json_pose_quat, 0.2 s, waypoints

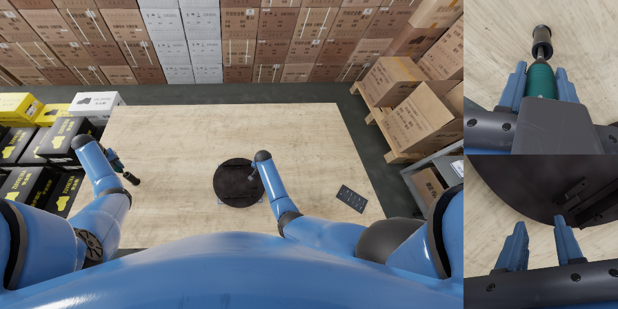R 514 -172 82, 18 -11 -98, 50 86 0, 35. L 488 562 198, 1 0 -100, 64 -77 1, 37. Base. Camera 97 -1 993, 50 -1 -87, -2 -100 0
{"right": {"position": [0.514, -0.172, 0.082], "rotation": [0.101, 0.260, 0.960, -0.029], "gripper": 0.035}, "left": {"position": [0.488, 0.562, 0.198], "rotation": [0.001, 0.941, 0.338, 0.005], "gripper": 0.037}, "base": [0.000, 0.000, 0.000]}

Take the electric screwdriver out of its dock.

{"right": {"position": [0.514, -0.173, 0.082]}, "left": {"position": [0.489, 0.562, 0.232], "rotation": [0.002, 0.941, 0.338, 0.004], "gripper": 0.027}}
